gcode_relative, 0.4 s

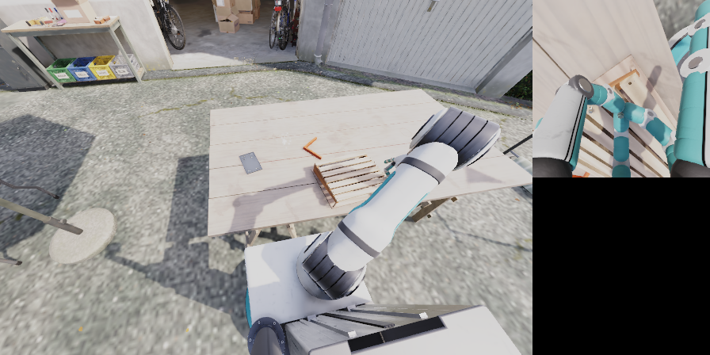R 386 -526 867, -1 1 -100, -8 100 1, 0, tips 0 -8 131, 104 -34 137, 5 6 132, -5 7 132, -97 -32 141. Base. Head -11 55. Camera 13 170 1573, 57 -11 -82, -18 -98 0

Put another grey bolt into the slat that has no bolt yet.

G91 G1 X-2.6 Y-0.8 Z-3.3 A0.0 B0.0 C0.0 S0.3
